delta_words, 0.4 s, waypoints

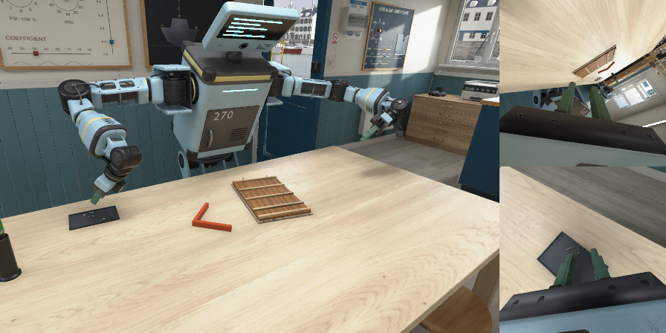R -496 499 930, -60 78 17, 19 -7 98, 30. L 516 363 1300, -76 56 -32, -11 -60 -79, 28. Base. Camera 1321, 1 37 93, 100 -3 0

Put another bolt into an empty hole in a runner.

R left 26 down 24 near 6 tipnear 3 cw 3 tipleft 2 L left 1 up 1 tipleft 1 B500500500
